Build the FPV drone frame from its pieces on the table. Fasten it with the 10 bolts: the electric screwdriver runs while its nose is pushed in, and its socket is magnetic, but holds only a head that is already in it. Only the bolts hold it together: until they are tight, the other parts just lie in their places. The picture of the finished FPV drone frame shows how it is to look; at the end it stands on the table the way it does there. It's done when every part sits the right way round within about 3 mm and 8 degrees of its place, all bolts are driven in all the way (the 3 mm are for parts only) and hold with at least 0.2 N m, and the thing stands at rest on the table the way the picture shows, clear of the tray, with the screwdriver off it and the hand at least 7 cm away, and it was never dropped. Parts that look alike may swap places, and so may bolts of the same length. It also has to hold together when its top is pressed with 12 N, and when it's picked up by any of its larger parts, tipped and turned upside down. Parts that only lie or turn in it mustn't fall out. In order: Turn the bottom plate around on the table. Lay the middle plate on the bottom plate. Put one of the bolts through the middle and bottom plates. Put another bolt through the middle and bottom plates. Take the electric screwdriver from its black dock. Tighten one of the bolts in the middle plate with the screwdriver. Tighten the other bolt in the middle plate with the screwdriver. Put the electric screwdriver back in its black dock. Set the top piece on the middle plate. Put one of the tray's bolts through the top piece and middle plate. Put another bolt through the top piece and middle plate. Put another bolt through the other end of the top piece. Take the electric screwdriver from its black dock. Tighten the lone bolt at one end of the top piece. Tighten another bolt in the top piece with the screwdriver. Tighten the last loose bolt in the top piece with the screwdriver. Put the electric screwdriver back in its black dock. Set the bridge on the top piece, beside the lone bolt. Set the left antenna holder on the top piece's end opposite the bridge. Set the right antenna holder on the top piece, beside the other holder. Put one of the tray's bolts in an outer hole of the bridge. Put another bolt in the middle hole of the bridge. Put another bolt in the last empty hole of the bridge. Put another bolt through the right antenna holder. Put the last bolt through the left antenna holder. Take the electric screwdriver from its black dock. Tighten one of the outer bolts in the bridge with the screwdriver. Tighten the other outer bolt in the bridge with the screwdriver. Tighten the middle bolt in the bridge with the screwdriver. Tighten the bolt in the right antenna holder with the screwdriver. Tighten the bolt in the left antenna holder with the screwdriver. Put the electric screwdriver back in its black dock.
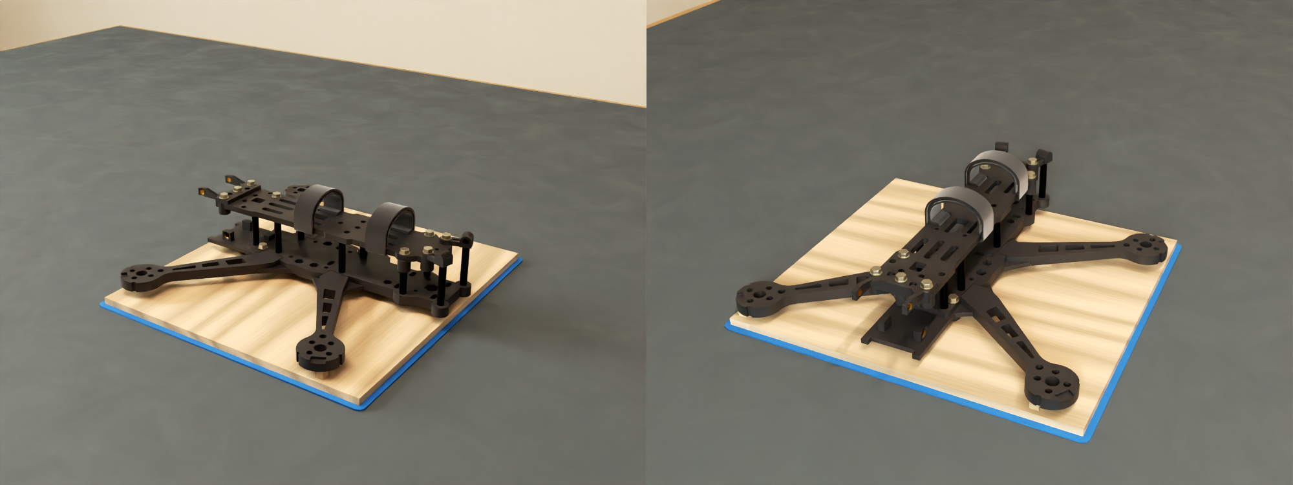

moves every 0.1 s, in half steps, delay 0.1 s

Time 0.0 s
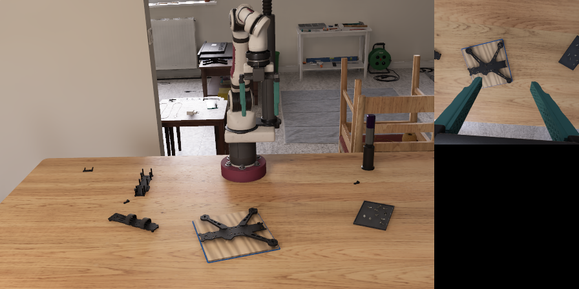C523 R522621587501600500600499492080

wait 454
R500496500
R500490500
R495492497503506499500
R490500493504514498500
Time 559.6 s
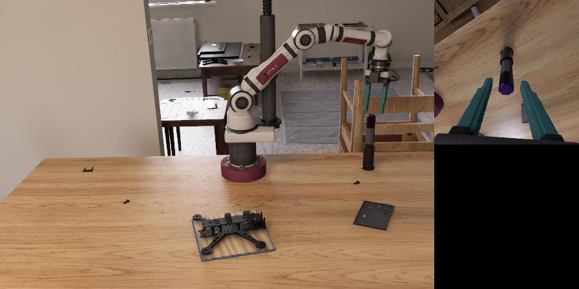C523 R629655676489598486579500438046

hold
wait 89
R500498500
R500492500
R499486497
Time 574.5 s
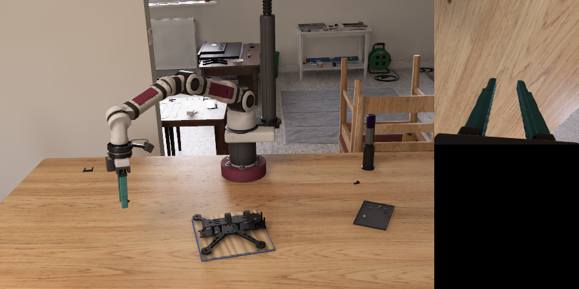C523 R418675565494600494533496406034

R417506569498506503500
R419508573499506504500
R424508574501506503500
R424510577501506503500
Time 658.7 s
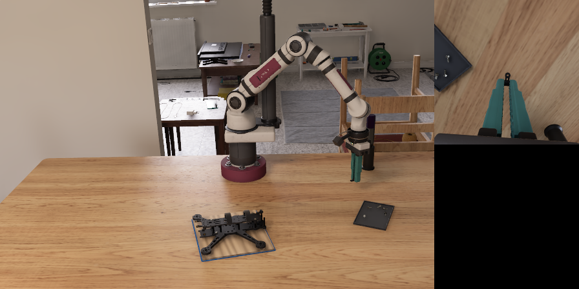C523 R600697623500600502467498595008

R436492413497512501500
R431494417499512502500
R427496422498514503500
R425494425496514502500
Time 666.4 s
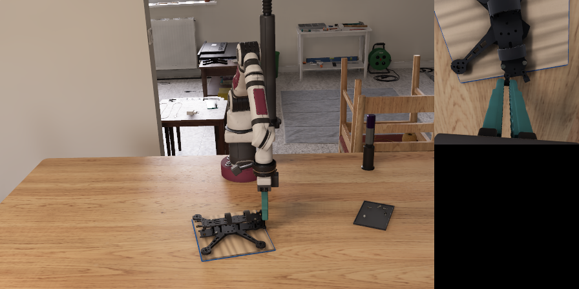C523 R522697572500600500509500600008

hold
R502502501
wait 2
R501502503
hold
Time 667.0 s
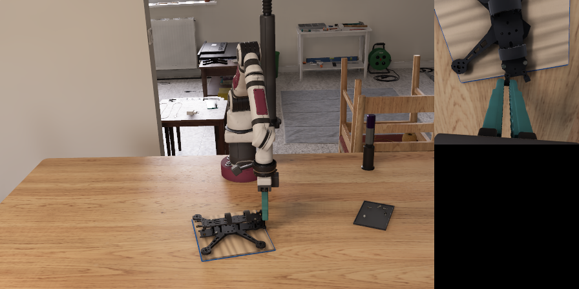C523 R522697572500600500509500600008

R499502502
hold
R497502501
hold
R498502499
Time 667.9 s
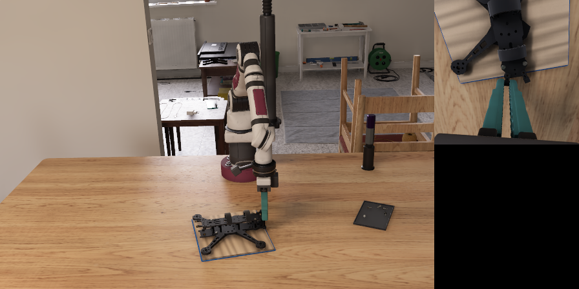C523 R522697572500600500509500600008

R501500498
hold
hold
R500500500
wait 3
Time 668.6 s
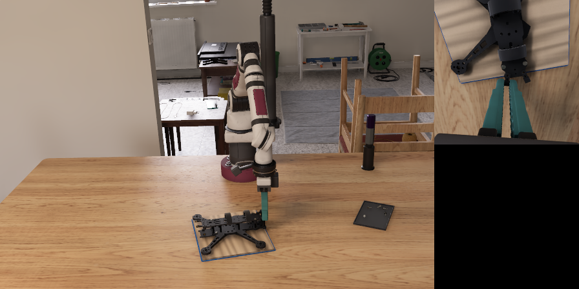C523 R522697572500600500509500600008

hold
hold
R500500500500500500515
R500500500500500500506
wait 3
R500494500
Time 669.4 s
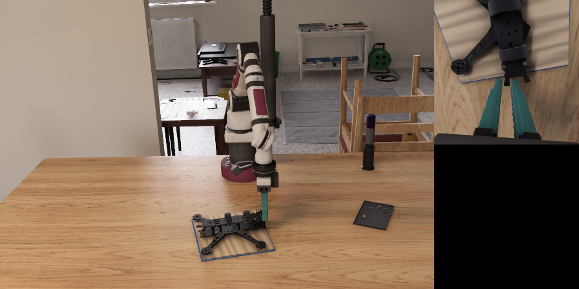C523 R522697572500600500509500600014

R500488500
R500482500
R500480500
R500482500
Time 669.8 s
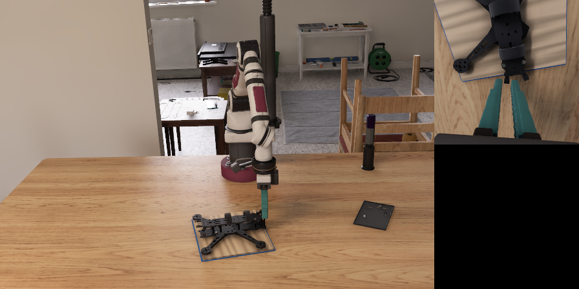C523 R522694572500600500509500600014

R500488500
R500494500
hold
hold
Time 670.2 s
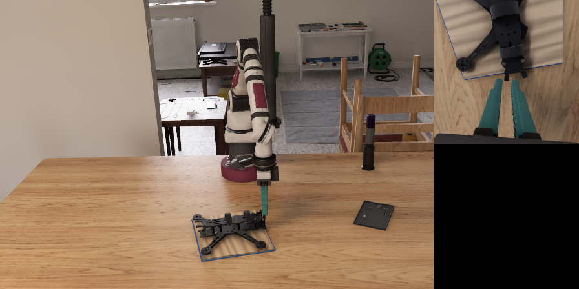C523 R522692572500600500509500600014

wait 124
R504496501
R509494501500496500500
R521494502500490500500
R538494501500482500500
R557496502503474499500
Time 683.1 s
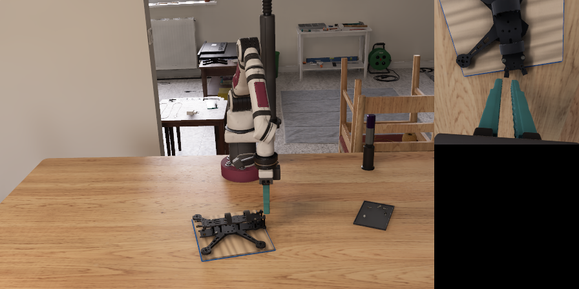C523 R524691573500600500506500600014

R574500504504466501500
R589504507503460499503
R597508510503456499500
R599508511501456498496
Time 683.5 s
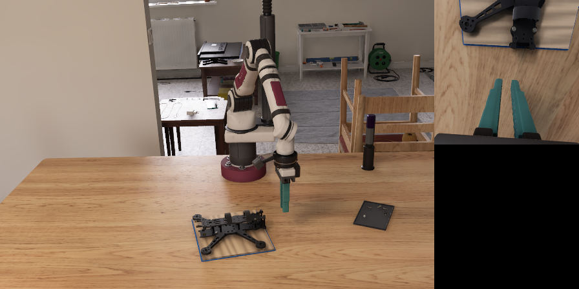C523 R542691574499600502478498598017

R598508513501456498500
R598508516502456497500
R599510518502458497500
R599510521499458497500
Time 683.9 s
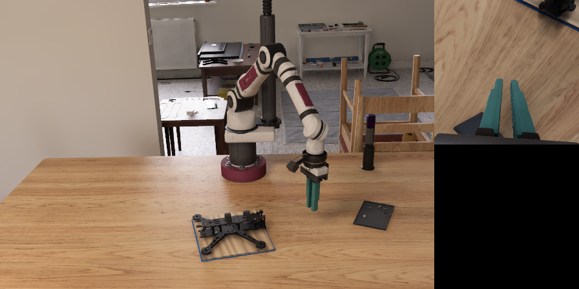C523 R560693576498600503452496587013

R599510526498458496500
R597510527499460494500
R596508529501460496503
R589512529498462496500
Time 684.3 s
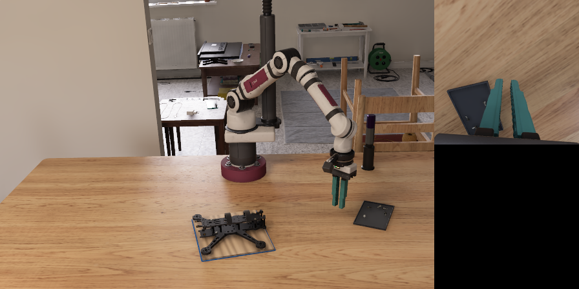C523 R581695581498600502428497569013

R579518527498468496500
R565522522499474494496
R546522514499482494500
R528522509499490497500
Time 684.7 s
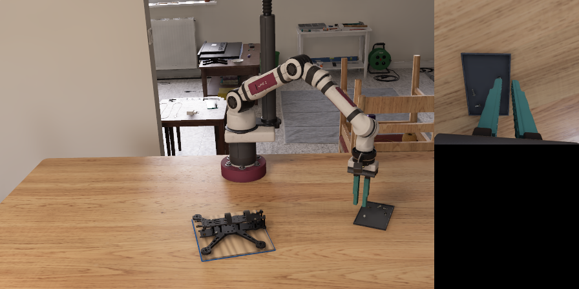C523 R598698587499600500412499548014

R511518505
R503512502499498497500
hold
hold
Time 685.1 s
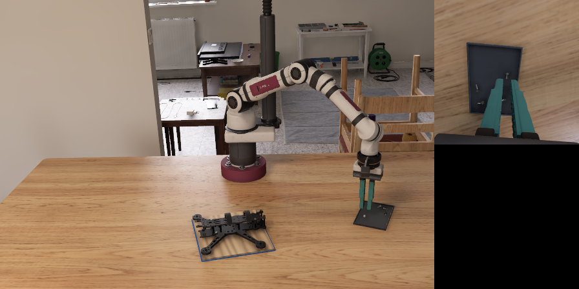C523 R601702588500600500411500545012

hold
hold
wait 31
R499502497
R497508493501500503500
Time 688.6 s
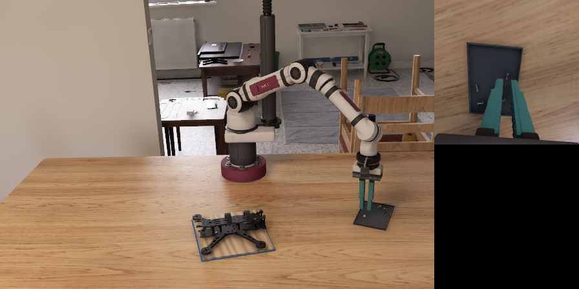C523 R601702587501600500411501545012

R495514489
R493518486499498502500
R492520483
R493520488
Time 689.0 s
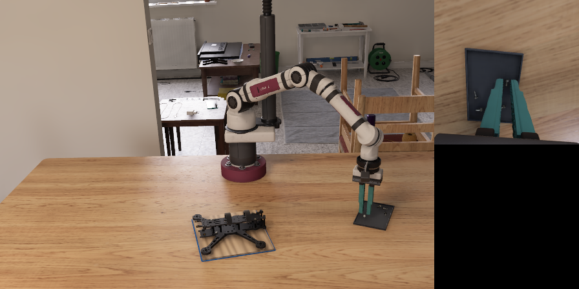C523 R599705585499600500410499545012

R496516495
R498512499
R500508500500500500488
hold
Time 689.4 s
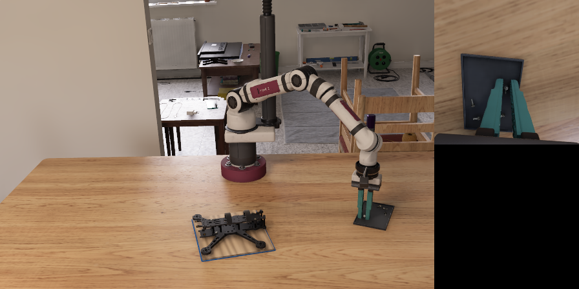C523 R599708584499600500410499545012

hold
hold
hold
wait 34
R500494500
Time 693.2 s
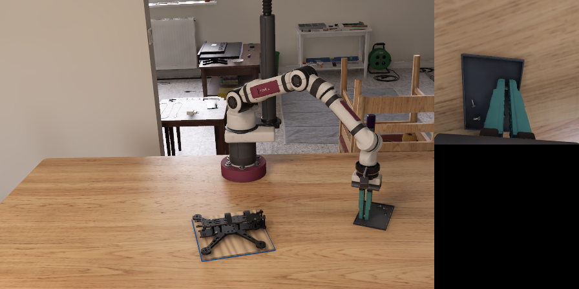C523 R599708584500600500410500545006

R498484499
R492472494499502502500
R482466488498504506500
R465466476498508511500
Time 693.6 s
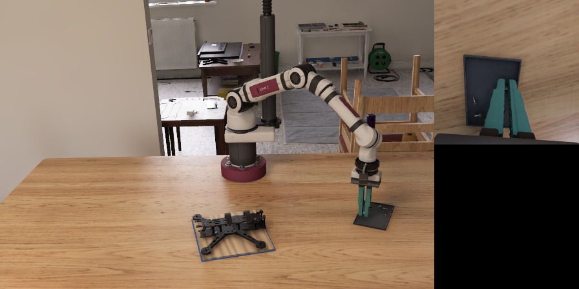C523 R597703583498600499411499546006

R448470467498512518500
R430478457494516523500
R419486452492518526500
R411490449491520530500
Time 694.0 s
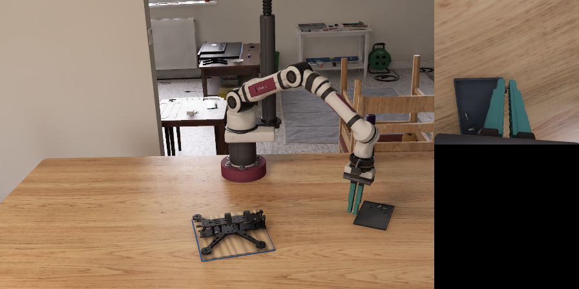C523 R583698574484599497418488555006

R407490452490522532500
R404490457490524532500
R402490460489524534500
R401490464489526534500
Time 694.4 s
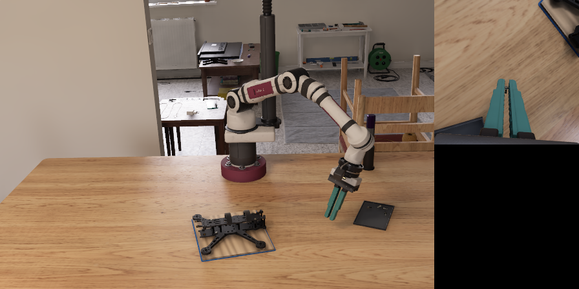C523 R564696565462592496432475569006

R400490469488526535500
R400490473488526535500
R398492477486528534500
R396490483485528536500
